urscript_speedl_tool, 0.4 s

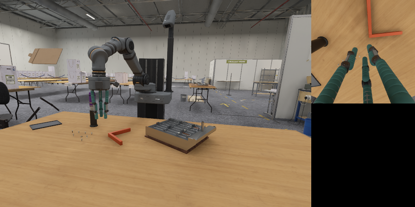R -276 213 738, 0 100 0, 98 0 -20, 34. Base. Camera 1086, 0 19 98, 100 -2 0

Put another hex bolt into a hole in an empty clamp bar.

speedl(in_tool([0.004, -0.125, 0.059, -0.01, 0.00, 0.00]), a=5)
rq_move(187)
set_base([0.000, 0.000, 0.000])
